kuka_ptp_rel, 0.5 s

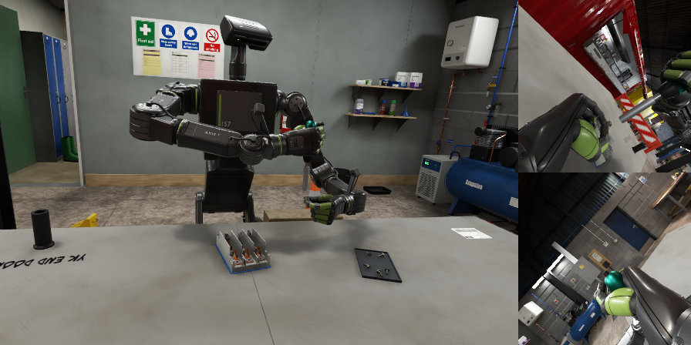R joints 80 16 -96 87 30 30 138, 395 193 342, -68 73 10, 73 67 14, 0, tips 35 63 103, 20 37 68, 5 36 68, -9 32 65, -21 30 63. L joints 4 28 -4 90 120 -59 3, 441 146 139, -18 -98 6, -98 18 0, 0, tips 18 -41 106, 19 -54 108, 7 -45 63, -10 -43 56, -22 -42 51. Torso joints 402. Base. Camera 1237 -176 441, -94 22 -25, 21 98 6

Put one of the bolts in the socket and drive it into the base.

R: SET_index({index_x -0.1, index_y -0.8, index_z -1.9})
L: SET_index({index_x -0.4, index_y 0.2, index_z -0.9})
